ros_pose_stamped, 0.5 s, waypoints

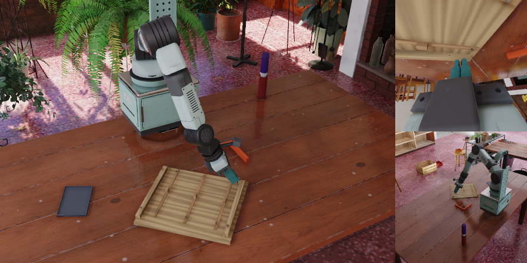R 483 48 59, 18 51 -84, -94 34 0, 6. Camera 1553 -698 1068, -73 42 -54, 48 88 2
pose: {position: {x: 0.4834, y: 0.0484, z: 0.0595}, orientation: {x: -0.552, y: 0.784, z: 0.163, w: 0.232}}
gripper: {position: 0.0060}

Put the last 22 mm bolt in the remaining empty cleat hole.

pose: {position: {x: 0.4862, y: 0.0622, z: 0.0536}, orientation: {x: -0.553, y: 0.783, z: 0.160, w: 0.234}}
gripper: {position: 0.0000}
